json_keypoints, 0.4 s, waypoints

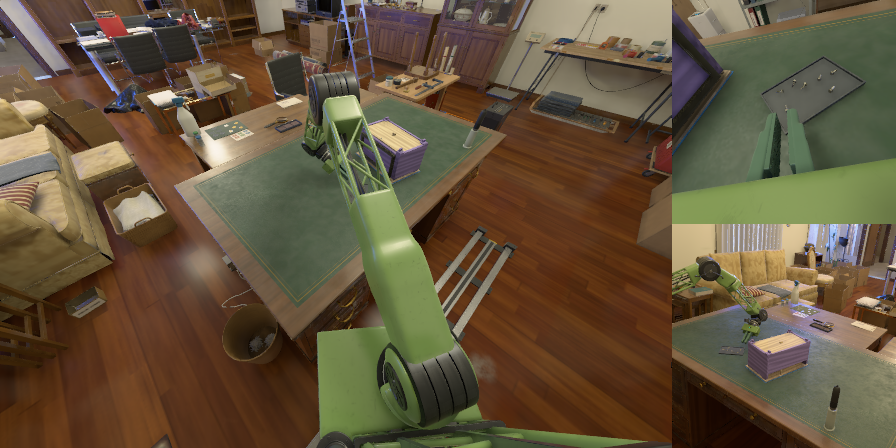R 880 41 38, -51 -70 -50, -81 59 0, 11. Base. Head -5 50. Camera 17 188 737, 64 -6 -77, -9 -100 0
{"arm": {"points": [941.2, 124.4, 98.8, 892.6, 31.6, 38.3, 867.6, 49.9, 38.2]}, "base": [0.0, 0.0, 0.000], "head": [-0.088, 0.874]}

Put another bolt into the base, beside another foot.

{"arm": {"points": [939.7, 125.9, 86.7, 891.3, 32.7, 26.6, 866.2, 51.0, 26.5]}}
